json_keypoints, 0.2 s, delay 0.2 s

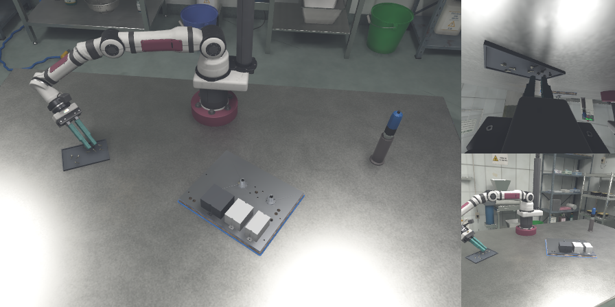R 234 -384 29, 43 63 -64, -83 56 -1, 11. Camera 1034 167 965, -65 -7 -76, -10 99 0
{"arm": {"points": [182.6, -459.7, 106.0, 247.4, -392.8, 28.7, 221.5, -375.3, 28.6]}}

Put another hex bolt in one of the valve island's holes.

{"arm": {"points": [188.4, -456.9, 101.0, 251.0, -388.6, 23.2, 224.8, -371.6, 23.2]}}
